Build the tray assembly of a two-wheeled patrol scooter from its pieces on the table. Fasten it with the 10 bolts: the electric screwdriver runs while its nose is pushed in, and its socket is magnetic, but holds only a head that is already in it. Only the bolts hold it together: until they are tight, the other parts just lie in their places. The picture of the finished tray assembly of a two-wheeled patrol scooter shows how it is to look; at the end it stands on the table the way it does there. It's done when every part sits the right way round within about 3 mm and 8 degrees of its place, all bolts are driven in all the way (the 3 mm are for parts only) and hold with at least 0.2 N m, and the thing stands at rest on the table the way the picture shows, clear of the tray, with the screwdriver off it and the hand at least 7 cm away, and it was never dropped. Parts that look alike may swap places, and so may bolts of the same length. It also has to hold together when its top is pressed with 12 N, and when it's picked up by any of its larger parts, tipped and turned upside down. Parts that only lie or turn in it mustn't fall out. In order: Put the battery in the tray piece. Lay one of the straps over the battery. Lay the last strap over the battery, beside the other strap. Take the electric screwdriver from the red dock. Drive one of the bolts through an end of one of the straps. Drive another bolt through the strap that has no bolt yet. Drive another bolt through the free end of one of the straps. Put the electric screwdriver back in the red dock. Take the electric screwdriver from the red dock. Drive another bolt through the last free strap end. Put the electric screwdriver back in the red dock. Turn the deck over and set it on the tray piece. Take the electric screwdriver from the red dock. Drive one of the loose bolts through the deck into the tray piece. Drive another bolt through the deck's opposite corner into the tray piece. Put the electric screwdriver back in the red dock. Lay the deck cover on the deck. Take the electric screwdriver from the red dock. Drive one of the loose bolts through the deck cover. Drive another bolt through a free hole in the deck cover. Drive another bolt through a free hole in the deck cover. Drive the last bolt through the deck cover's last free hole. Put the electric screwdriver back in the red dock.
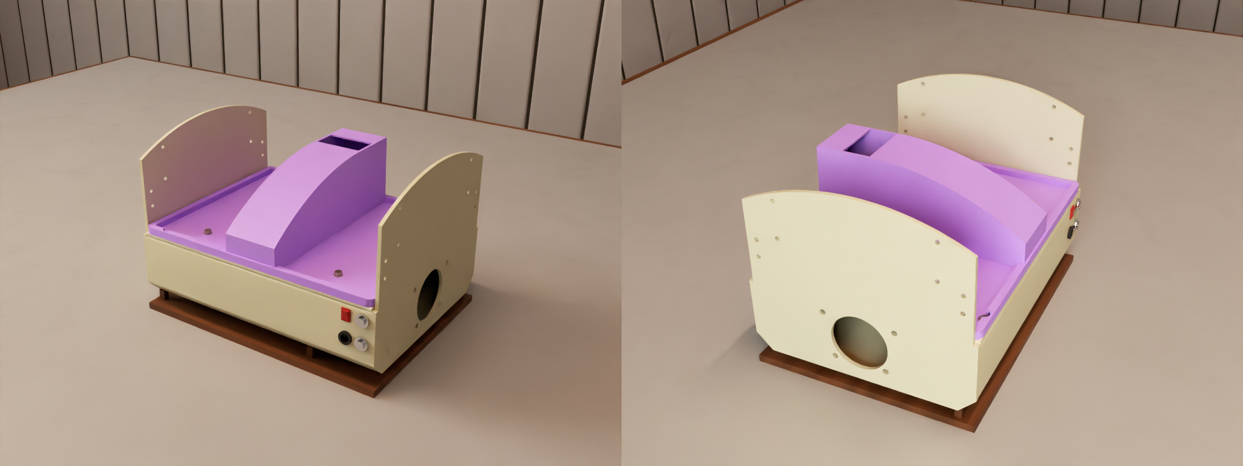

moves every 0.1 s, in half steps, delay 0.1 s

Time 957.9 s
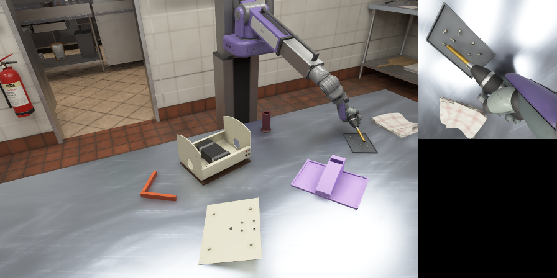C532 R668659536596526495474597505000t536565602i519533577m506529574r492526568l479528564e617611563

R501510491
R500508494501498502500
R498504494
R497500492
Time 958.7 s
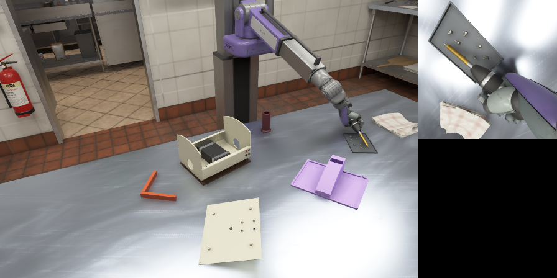C532 R668661533596526497474596505000t536565602i519533577m505529574r491526568l479528564e618613559

R504498473
R502498476
R501498483m501500498
R499496492
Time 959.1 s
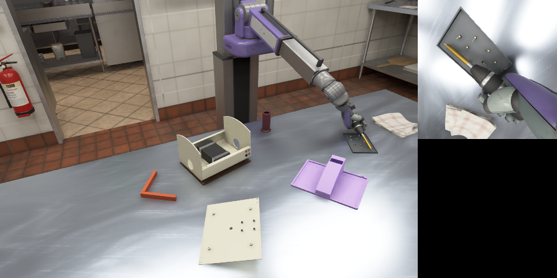C532 R670662527596526497474596505000t536565602i519532577m505529574r491526568l479528564e619613553

Rr501502487
hold
hold
hold
Rl504501495
Rr500502487
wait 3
R499496498
R501496496
R501496496t498507496
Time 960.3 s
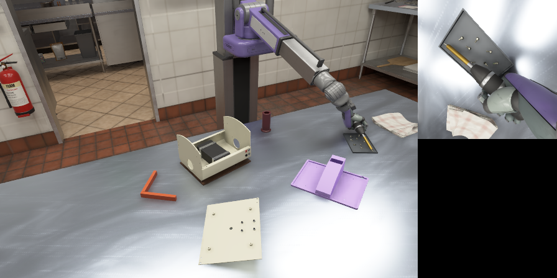C532 R670661527596526497474596505000t536565602i519532577m506529574r492526568l479528564e620613552

R499496496m500499498
hold
hold
hold
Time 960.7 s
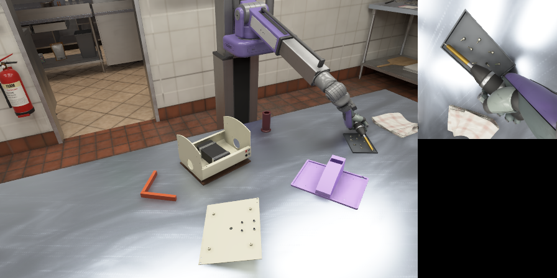C532 R670661526596526497474596505000t536565602i519532577m506528574r492526568l479528564e620613552

Rr499502487
hold
R498498501500500500500
Rm499500499
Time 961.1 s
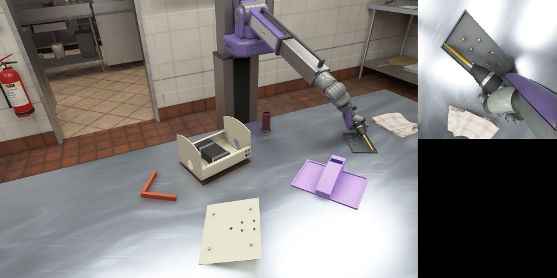C532 R670661526596526497474596505000t536565602i519532577m506528574r491526568l479528564e620613552

Rr500502487
hold
R498496501
hold
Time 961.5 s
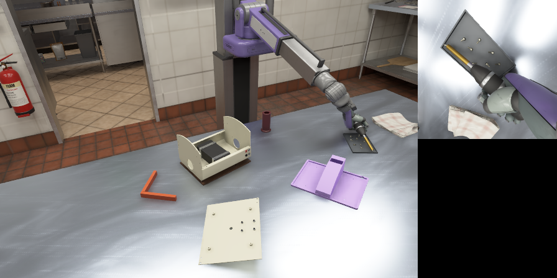C532 R670661526596526497474596505000t536565602i519532577m505529574r491526568l479528564e620613552

Rm501501498
R498496501
R499494498501502496500
R499492498502504489500
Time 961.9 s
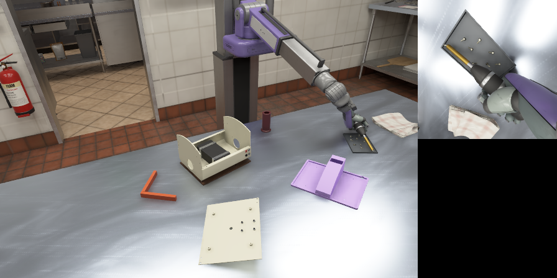C532 R670661525597526497474597505000t536565602i519532577m506529574r491526568l479528564e619614552

R499490498503506484500l504502495
R499490498502508482500
R499488496502510476500m500500498r501502487
R499486496503512472500
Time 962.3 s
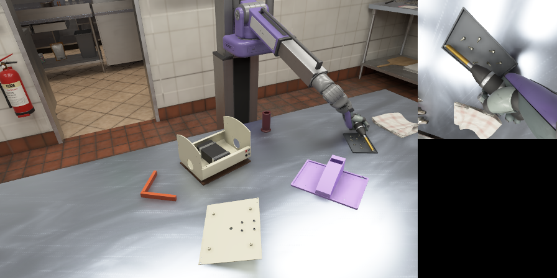C532 R671660525599515493486599507000t536565602i519532577m506529574r491526568l479528564e616617552

R499484496504512467500
R499484496504512467500
R496484495505512466500m500499498r500502487
R496486495505512471500l504501494
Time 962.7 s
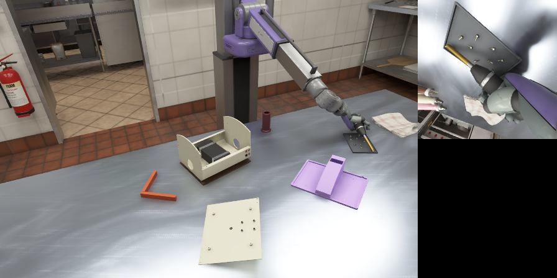C532 R671656523599493485509599510000t536565602i519532577m506529574r492526568l479528564e611623554

R497490497502508482500
R497494499t498508495
hold
hold
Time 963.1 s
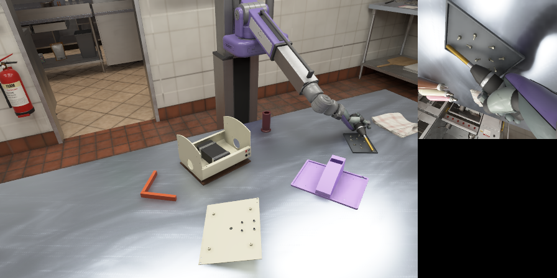C532 R670655522596482480520597511000t536565602i519532577m506529574r492526568l479528564e610626555

hold
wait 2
Rm500500499
hold
hold
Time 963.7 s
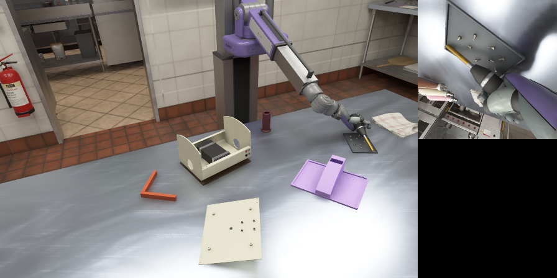C532 R670655522596482480520597510000t536565602i519532577m506529574r492526568l479528564e610626555

hold
R497494505r499502487
R497492510
R496492514
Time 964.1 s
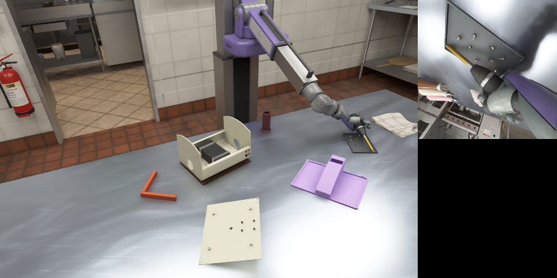C532 R670654523596482480520597511000t536565602i519532577m506529574r491526568l479528564e609625556

R497492516
R498494511r500502487
hold
Rm500500498
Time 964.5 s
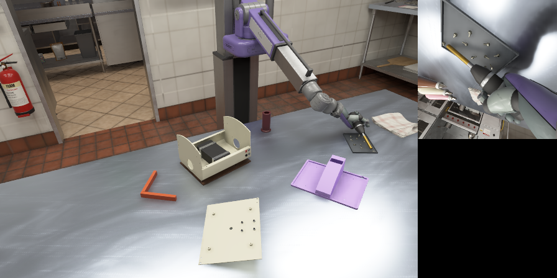C532 R670654525596482480520597511000t536565602i519532577m506529574r491526568l479528564e609625558

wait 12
Rr501502487
hold
hold
Rr500502487
hold
hold
hold
hold
Rl504500495
hold
hold
hold
Rl504501495
hold
hold
Rr499502487
Rl504502495
hold
hold
hold
hold
Rr500502487
hold
hold
Rm500500499
hold
hold
hold
hold
hold
hold
hold
hold
hold
Rr501502487l504502494
Rt498507496m500500498
hold
hold
hold
Rr500502487
hold
hold
hold
hold
Rt498508495
hold
Rr499502487
R499492503l504501494
R499486503
R497482503499498503500
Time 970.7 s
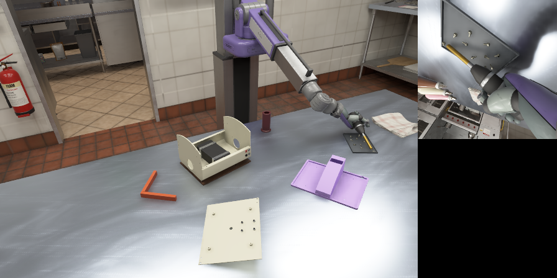C532 R670653525596482480520597511000t536565602i519532577m506529574r491526568l479528564e609624558

R496482501
R494486502496496506500
R493490504494492508500
R490496508493488511500
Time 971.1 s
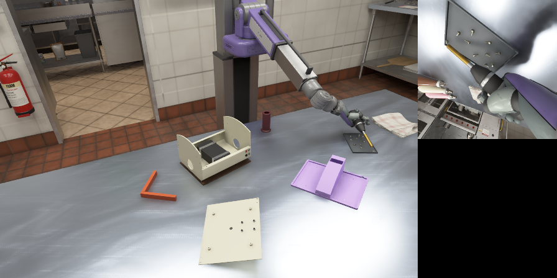C532 R670651525597484482518598510000t536565602i519532577m506529574r491526568l479528564e609621557

R488502508493488511500r500503487
R485504507491488511500
R485504507492486513500
R485504507492486513500
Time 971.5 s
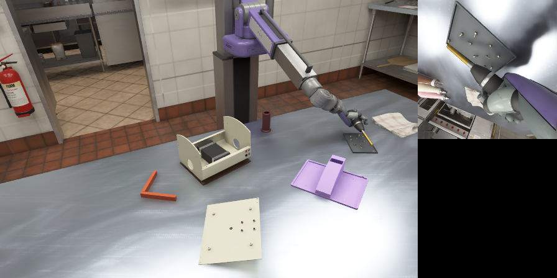C532 R668652527599491491510599506000t536565602i519532576m506529574r491526568l479528564e608619555

R487504506492488513500
R485504507490488514500
R485502505490486514500
R484502503492486513500
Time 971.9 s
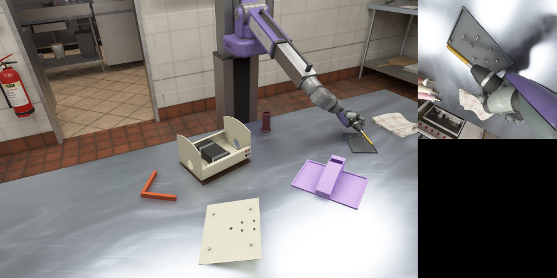C532 R665654528600499500501600501000t536565602i519532576m506529574r491526568l479528564e607617554

R484504503490486514500
R479506505487482517500r501502487l504501495
R472508505484476522500
R463510502481470530500
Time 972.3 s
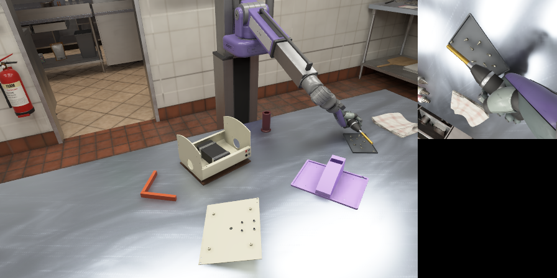C532 R661656530599510512491599493000t536565602i519532576m506529574r492526568l479528564e606615552

R457510498478464535500
R451508493475460538500
R448510490474458541500r500502487
R447508488472458541500
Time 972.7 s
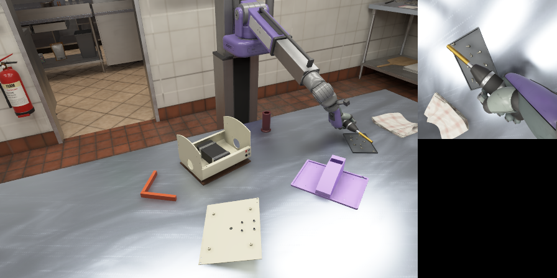C532 R652660529588536532472592474000t536565602i519532576m506529574r492526568l479528564e607609547

R446508484472458541500
R447510480472458541500
R447508476474458541500
R450508471472456541500
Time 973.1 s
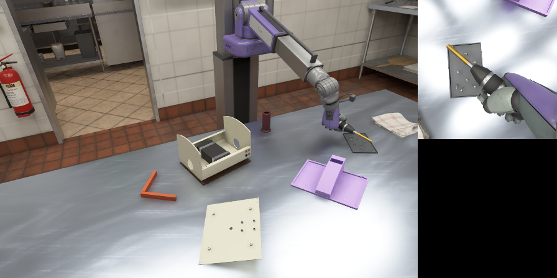C532 R641663526563564545460576448000t536565602i519532576m506529574r492526568l479528564e610604544

R453506467471458539500m500499499
R458504464471458539500
R462502464473460539500t497508494
R470502468477464533500
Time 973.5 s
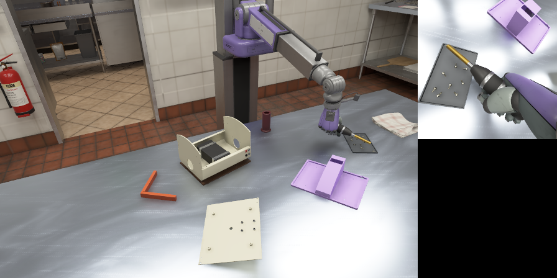C532 R631666520529584545461553425000t536565602i519532576m506528574r492526568l479528564e615603543

R477502476481472525500m500500498
R484502484487482517500
R491502492491490510500t498507496r499502487
hold
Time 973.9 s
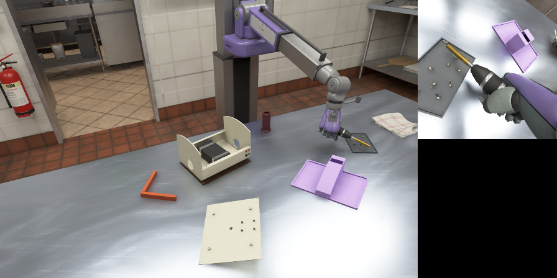C532 R626667515508591540467540415000t536566601i519532576m506528574r492526568l479528564e618604543

R498498501
hold
Rt498507496
Rr500502487
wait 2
Rt498507496m500501499
hold
R498496501499500498500
hold
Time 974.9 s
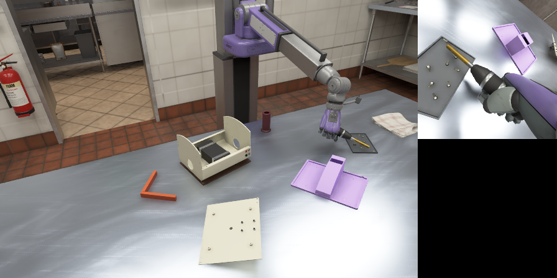C532 R626668515506592538468538413000t536565602i519532576m505529574r491526568l479528564e618604544

hold
Rr501502487
hold
Rm500500498
hold
Ri501498475
hold
hold
Rr500501487
Ri500498475m500499498
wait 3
Rm500500499
hold
hold
Ri499498475
Rt497506496r499502487
hold
hold
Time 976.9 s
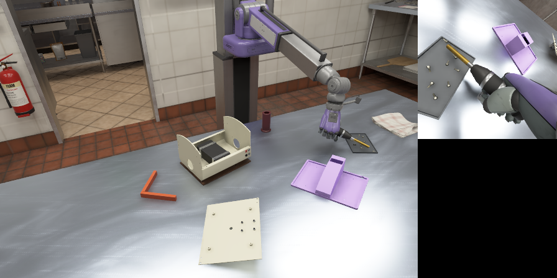C532 R626668515506592538468538413000t536565602i519532576m505529574r492526568l479528564e618604544

Rr500502487
hold
Ri500498475
Rt498507496
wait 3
Rm500501499
hold
hold
Ri501498475r501502487
hold
hold
Rt498507496
Rm501500498
hold
Ri500498475r500502487
hold
Rm500499498
hold
hold
Rm499500498
Ri499499475
hold
Rt498508495r499502488
hold
Rm500500499
hold
Ri500498475
Rr500502488
hold
R499496496
R499498492
R501500489497498499500m501500498
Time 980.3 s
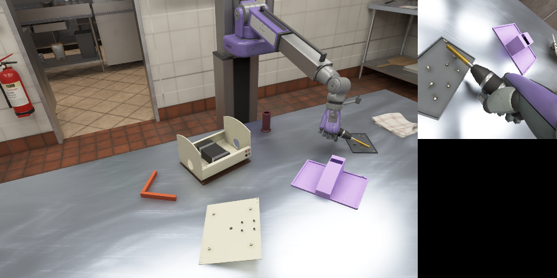C532 R626668514506592538468538413000t536565602i519532576m505529574r491526568l479528564e618604543

R501500489497496499500
R501502489
R501502489500498500500i500498475r501502488
R499504492500498500500
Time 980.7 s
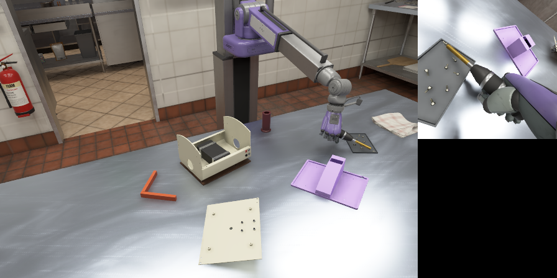C532 R626669512505592538470538413000t536565602i519532576m506529574r492526568l479528564e619605541

R500504494
R503504497r500502488
R506500498
R508498497m500500499
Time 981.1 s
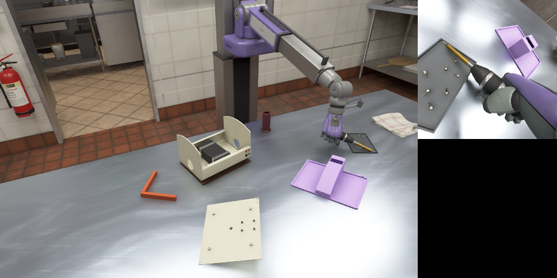C532 R627670511505592538470538412000t536565602i519532576m506529574r492526568l479528564e619607540

R508496497
R508496497
hold
Rm499500499
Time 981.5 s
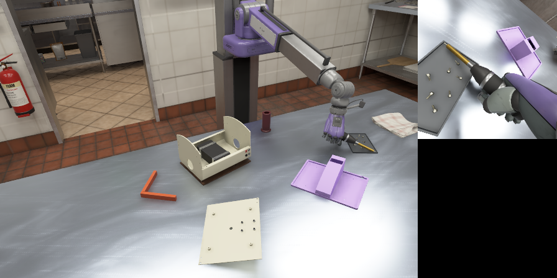C532 R628670510505592538470538412000t536565602i519532576m506529574r492526568l479528564e621607539

hold
hold
hold
Rm500500498
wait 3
Rm501500498
Rr499502488
R500496500
hold
R500496500498500501500
R497496499494498502500r500502488
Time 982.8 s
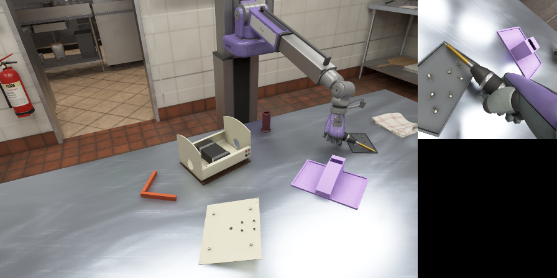C532 R629670510505592538471538412000t536565602i519532576m506529574r491526568l479528564e621607539

R496496495489496504500
R496498495485494507500
R496498493482494508500i501498475
R495498491476492510500
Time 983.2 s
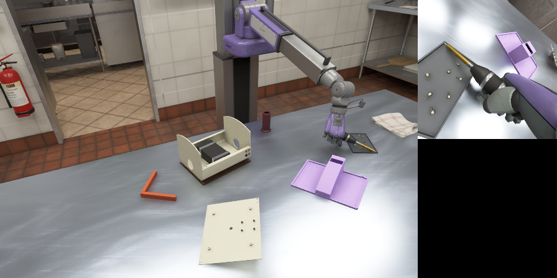C532 R628671509500595530473529408000t536565602i519532576m506529574r491526568l479528564e622608542

R492496490473488513500m500500499
R492496488471488514500
R492496490469488515500
R494496489469488515500i500499475
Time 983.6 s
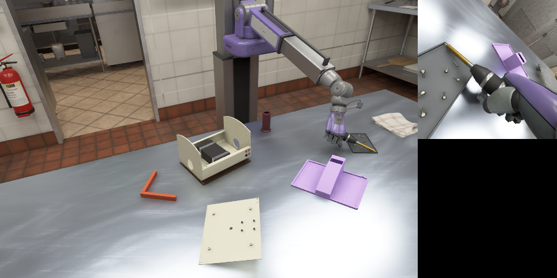C532 R626671506488599511479509403000t537565602i520532576m506529574r491526568l479528564e624611550

R494494489470490512500m499500498
R496494493481494506500r501502488
hold
R500496500
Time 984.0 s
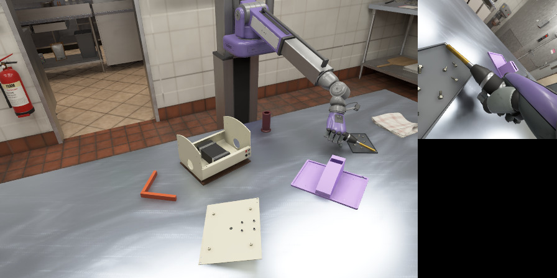C532 R626671504482598497484494401000t537565602i519532576m505529574r492526568l479528564e624614554

hold
Rt497508496
hold
Ri500499475m501499499
Rt497508495r500502488
hold
Rm500500498
hold
R497496503
R495494504500500500500l505501496
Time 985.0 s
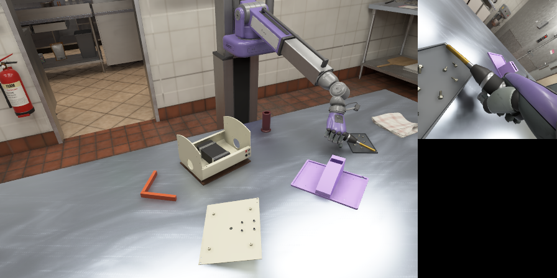C532 R626671504482598497484494401000t536565602i519532576m506529574r492526568l479528564e624614554

R491492503
R487492505
R485492507l504501495
R489494506t498508494
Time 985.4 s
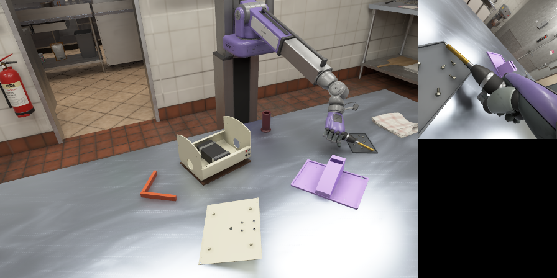C532 R624670504482598497484494401000t536565602i519532576m506529574r492526568l480528565e623614555

R493494504
hold
hold
hold
Rt498507496
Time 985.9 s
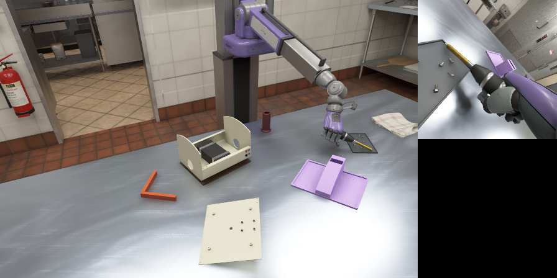C532 R623670505482598497484494401000t536566601i519532576m506529574r492526568l479528565e622613556

hold
hold
Rm500501499
hold
Rl504502495
Rm500500498
hold
Rt497507496
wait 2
Rr499502488
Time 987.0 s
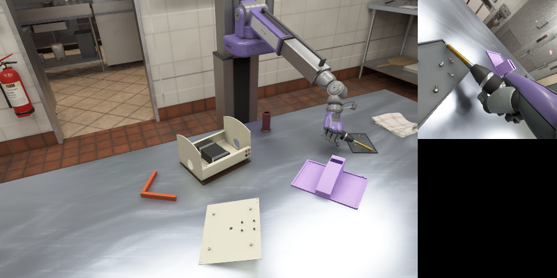C532 R623670505482598497484494401000t536565602i519532576m506529574r491526568l479528564e622613556

hold
hold
hold
Rl504501494
Rm500499498r500502488
hold
hold
Rt498507496
hold
Rr501503488
hold
hold
Rr500502488
hold
hold
Rm500500498
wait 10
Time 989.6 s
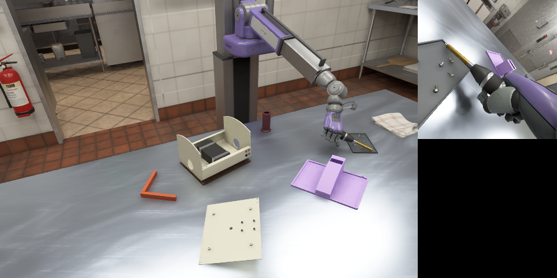C532 R623670505482598497484494401000t536565602i519532576m506529574r492526568l479528564e622613556

Rm500501499
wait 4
Rr500501488
Rm499500498
hold
Ri499499475m500499498
hold
hold
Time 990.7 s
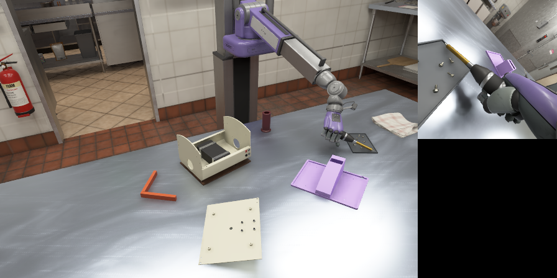C532 R623670505482598497484494401000t536565602i519532576m505529574r492526568l479528564e622613556

hold
hold
Ri500498475
Rl504500494
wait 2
Rl504501495
Ri501498476
R498494501
R498490501
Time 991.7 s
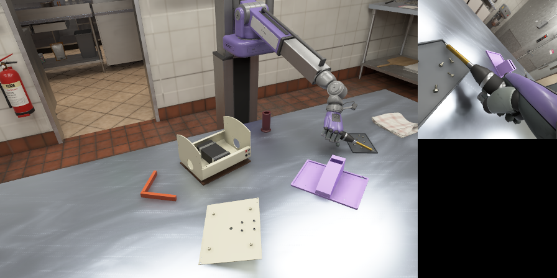C532 R623670505482598497484494401000t536565602i519532576m505529574r492526568l479528564e622613556

R498482501
R497476503500498500500
R497472503499496504500l504502495
R496470506498492507500i500499476m501500499
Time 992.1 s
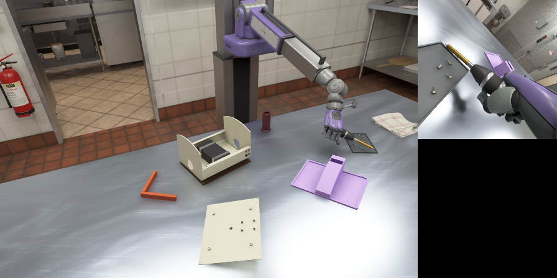C532 R623666505480598497485494401000t536565602i519532576m505529574r492526568l479528564e622610556

R496468506497490510500
R494466506496488512500
R494462508495484516500
R497456510494480521500
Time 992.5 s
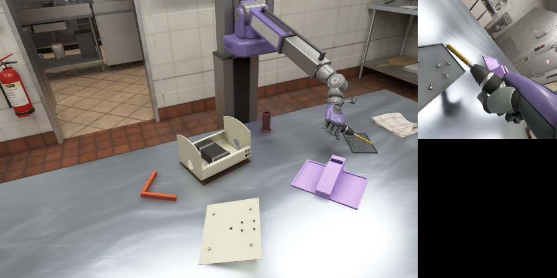C532 R622660506472596493495491401000t536565602i519532576m506529574r492526568l479528564e622606559

R500444513494474527500m500500498
R501430516492468532500
R505420521490462539500
R513414525489460542500m499500498
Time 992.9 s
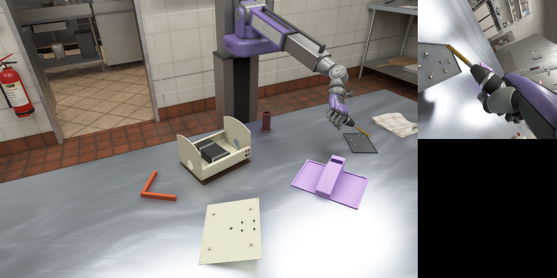C532 R621647509454586480518487403000t536565602i519532576m506529574r492526568l479528564e624599567

R520416527489460542500
R521420525490462539500
R520438521492470532500i499499475
R514456516494480521500
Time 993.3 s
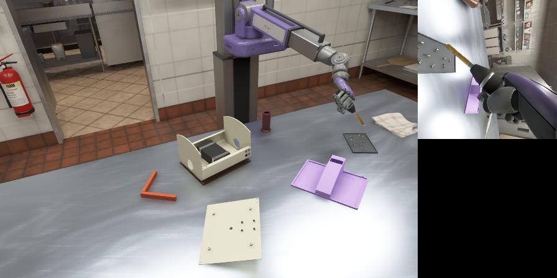C532 R625632513440569461546490412000t536565602i519532576m505529574r492526568l479528564e627591577

R508474510498488511500
hold
R499494503
Ri500499476m501500499
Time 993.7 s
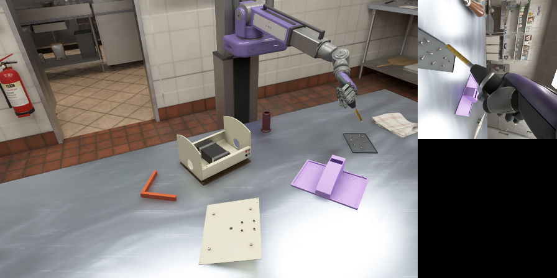C532 R626629514438565457551492414000t536565602i519532576m506529574r492526568l479528564e628590579

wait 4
Ri501498476
Rl504501495 B500499500
B500494500
B501487500
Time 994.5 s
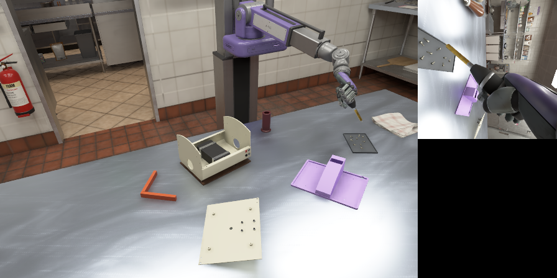C532 R626629514438565457551492414000t536565602i519532576m506529574r492526568l479528564e628590579

Rm499500498 B502480500
B502473500
Ri500499476 B502466500
B503459500
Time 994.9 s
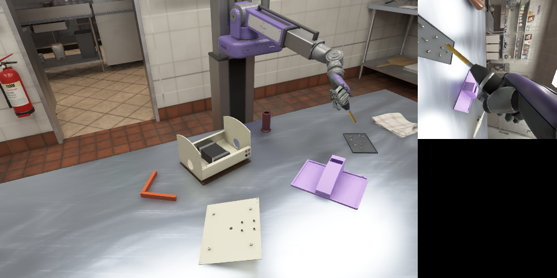C532 R615629509438565457551492414000t536565602i519532576m505529574r492526568l479528564e616590574

B503453500
B503449499
B504444499
B504439500
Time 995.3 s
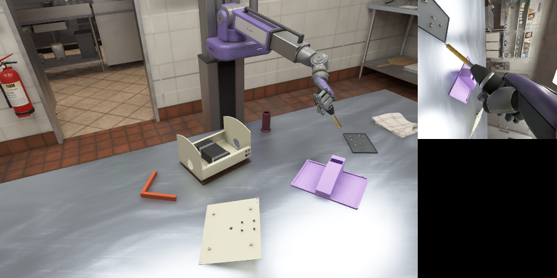C532 R594629500438565457551492414000t536565602i519532576m505529574r492526568l479528564e595590565

Rm501500498 B504436500
B505432500
B505430500
B504430499
